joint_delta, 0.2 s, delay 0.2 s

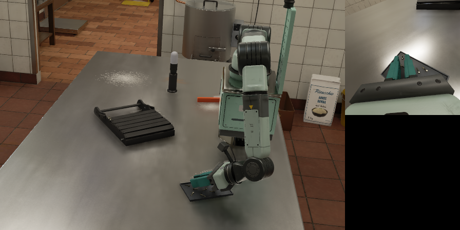R joints -86 77 10 81 -64 77 -18, 156 421 33, 79 -33 -51, -39 -92 0, 15. Camera 143 1740 874, 7 -90 -42, -99 -11 6

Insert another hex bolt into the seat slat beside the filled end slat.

R520508500511474486510500
